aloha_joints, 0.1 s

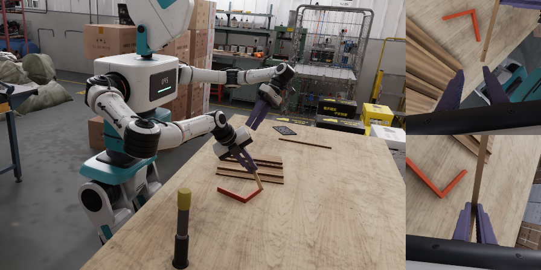R joints 80 37 -89 113 -124 52 -32, 511 3 159, 45 50 -74, 73 28 62, 11. L joints 81 47 -65 81 114 -108 18, 445 217 247, -33 -41 -85, -31 -80 51, 40. Torso joints 347. Base. Camera 727 -1096 678, -33 88 -35, 92 38 7
[1.409, 0.818, -1.135, 1.408, 1.992, -1.891, 0.312, 0.31, 1.393, 0.642, -1.561, 1.975, -2.156, 0.912, -0.559, 0.08, 0.347, 0.000, 0.000, 0.000]

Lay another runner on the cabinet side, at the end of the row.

[1.495, 0.716, -1.220, 1.273, 2.096, -1.908, 0.224, 0.31, 1.401, 0.644, -1.564, 2.005, -2.158, 0.840, -0.659, 0.00, 0.339, 0.000, 0.000, 0.000]
